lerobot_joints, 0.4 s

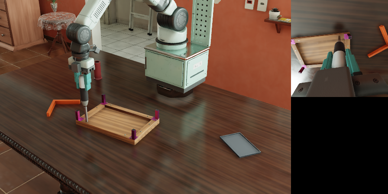R joints 6 45 3 89 -3 47 -16, 543 -72 197, -1 -1 -100, 25 -97 1, 33. Camera 1365 983 815, -67 -58 -46, -65 76 0
{"j1.pos": 6.3, "j2.pos": 44.6, "j3.pos": 3.1, "j4.pos": 88.6, "j5.pos": -3.3, "j6.pos": 47.2, "j7.pos": -16.4, "grip.pos": 35}

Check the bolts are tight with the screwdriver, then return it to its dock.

{"j1.pos": 7.5, "j2.pos": 40.1, "j3.pos": 4.6, "j4.pos": 87.1, "j5.pos": -3.4, "j6.pos": 52.8, "j7.pos": -19.9, "grip.pos": 0}
